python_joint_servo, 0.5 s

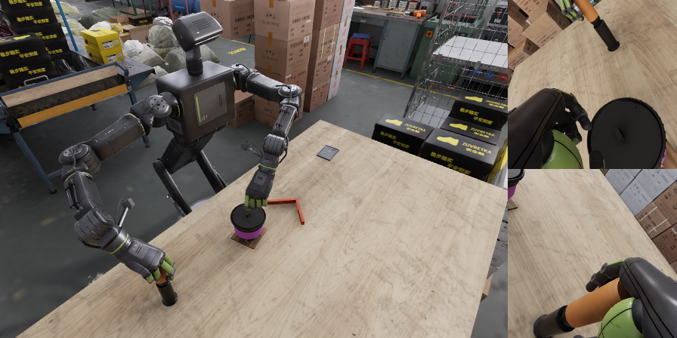R joints 53 81 -50 71 110 -64 -48, 466 -549 167, 0 0 -100, 87 50 0, 56, tips 15 11 124, 24 82 125, 6 82 125, -10 40 66, -21 39 59. L joints 91 -1 -98 66 102 -47 -14, 499 -177 164, 0 0 -100, -22 98 0, 15, tips 18 -26 106, 18 -69 108, 6 -44 74, -10 -40 66, -21 -39 59. Torso joints 389. Base. Camera 950 -672 884, -52 57 -64, 74 67 -1
right.servo_j([0.928, 1.420, -0.879, 1.241, 1.927, -1.125, -0.838])
right.gripper.move(0.056)
right.move_thumb(0.015, 0.011, 0.124)
right.move_index(0.024, 0.082, 0.125)
right.move_middle(0.006, 0.082, 0.125)
right.move_ring(-0.010, 0.040, 0.066)
right.move_little(-0.021, 0.039, 0.059)
left.servo_j([1.592, -0.023, -1.703, 1.154, 1.787, -0.823, -0.241])
left.gripper.move(0.015)
left.move_thumb(0.018, -0.026, 0.106)
left.move_index(0.018, -0.069, 0.108)
left.move_middle(0.006, -0.044, 0.074)
left.move_ring(-0.010, -0.040, 0.066)
left.move_little(-0.021, -0.039, 0.059)
torso.move(0.389)
base.move(0.000, 0.000, 0.000)

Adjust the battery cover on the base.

right.servo_j([0.951, 1.423, -0.908, 1.241, 1.934, -1.120, -0.840])
right.move_middle(0.006, 0.083, 0.125)
right.move_little(-0.022, 0.040, 0.059)
left.servo_j([1.482, -0.047, -1.643, 1.162, 1.607, -0.827, -0.150])
left.gripper.move(0.016)
left.move_thumb(0.017, -0.027, 0.106)
left.move_little(-0.021, -0.040, 0.059)
